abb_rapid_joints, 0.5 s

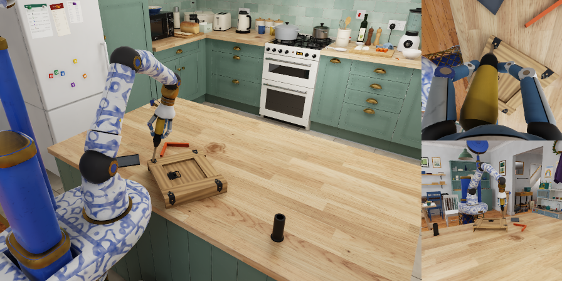R joints -17 33 -4 92 16 67 41, 488 166 203, -22 16 -96, 80 -54 -27, 29, tips 0 -32 146, 17 8 146, -15 7 146. Torso joints 534. Base. Camera -385 -744 868, 71 51 -49, 58 -81 0
MoveAbsJ [-17.3,32.8,-3.8,91.7,15.5,66.9,40.6], vmax, fine, tool0;
g_MoveTo 28.7;
Set_thumb [0.0,-32.2,146.2];
Set_index [17.2,7.9,145.7];
Set_middle [-14.6,6.7,145.6];
Set_torso [534.1];
Set_base [0.0,0.0,0.0];

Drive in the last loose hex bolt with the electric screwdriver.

MoveAbsJ [-15.6,32.9,-0.6,91.5,13.2,66.4,27.7], vmax, fine, tool0;
g_MoveTo 13.9;
Set_thumb [0.0,3.7,127.3];
Set_index [-7.8,-17.1,125.7];
Set_middle [13.4,-15.3,120.6];
Set_base [0.0,-0.1,0.0];
